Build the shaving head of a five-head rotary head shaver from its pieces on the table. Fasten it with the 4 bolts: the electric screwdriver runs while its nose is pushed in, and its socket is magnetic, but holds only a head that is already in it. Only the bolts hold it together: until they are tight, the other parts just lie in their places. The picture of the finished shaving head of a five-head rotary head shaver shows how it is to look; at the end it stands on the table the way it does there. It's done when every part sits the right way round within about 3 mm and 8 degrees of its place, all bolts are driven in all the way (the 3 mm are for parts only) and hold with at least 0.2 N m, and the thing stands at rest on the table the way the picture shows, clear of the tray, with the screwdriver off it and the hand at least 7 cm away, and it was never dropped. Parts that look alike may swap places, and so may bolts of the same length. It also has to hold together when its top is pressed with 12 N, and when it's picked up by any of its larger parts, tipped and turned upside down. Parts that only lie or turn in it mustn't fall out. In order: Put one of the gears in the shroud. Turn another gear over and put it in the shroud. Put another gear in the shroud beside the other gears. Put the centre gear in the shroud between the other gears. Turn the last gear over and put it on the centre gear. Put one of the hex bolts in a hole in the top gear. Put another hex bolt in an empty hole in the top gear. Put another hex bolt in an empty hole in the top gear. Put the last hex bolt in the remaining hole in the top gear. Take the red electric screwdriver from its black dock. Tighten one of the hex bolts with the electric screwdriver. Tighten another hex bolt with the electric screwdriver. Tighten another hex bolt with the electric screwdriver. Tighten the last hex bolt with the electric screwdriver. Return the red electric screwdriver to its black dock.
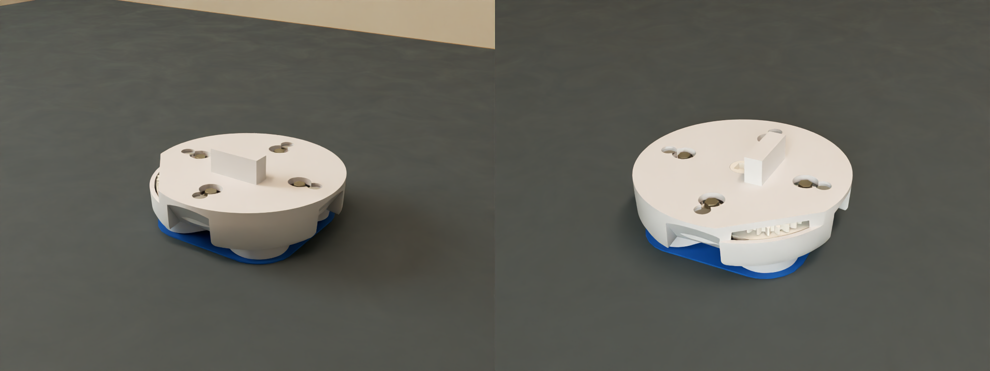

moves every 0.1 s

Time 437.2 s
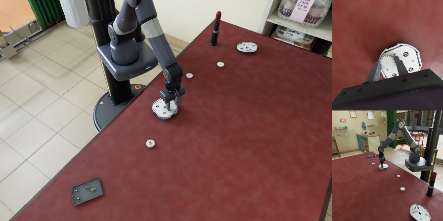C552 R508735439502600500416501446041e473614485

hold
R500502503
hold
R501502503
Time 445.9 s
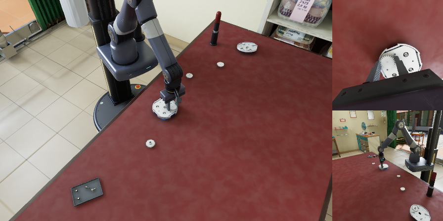C552 R508735439502600501416502445041e473614485

R499502501
R500502502
hold
R500501502
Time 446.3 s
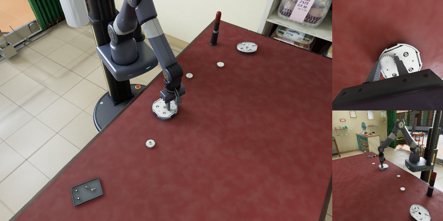C552 R508735439502600500416501446041e473614485

hold
R499502502
R499502503
R500502503
R500502504
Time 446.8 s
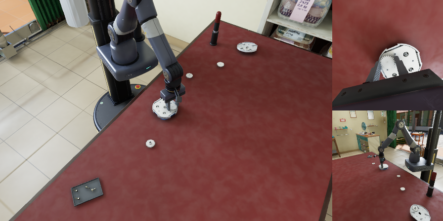C552 R508735439502600499416501446041e473614485

R500502505
R500502506
hold
R500502504501500500500
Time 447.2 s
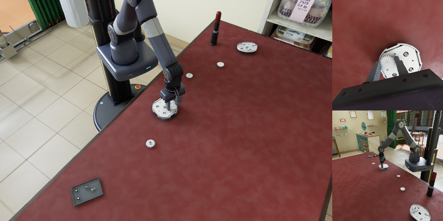C552 R508735439501600498416500446041e473614486

R499502502500500501500
R499502501499500501500
R499501500
R499500499
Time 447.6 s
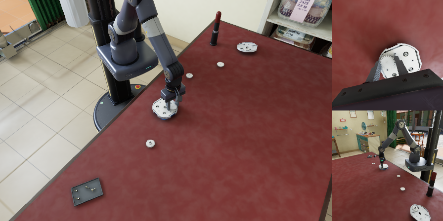C552 R508735439500600497416499445041e473614486

R498499499
hold
R498500499
R498501499
R498502499
R499502500
hold
R499502499
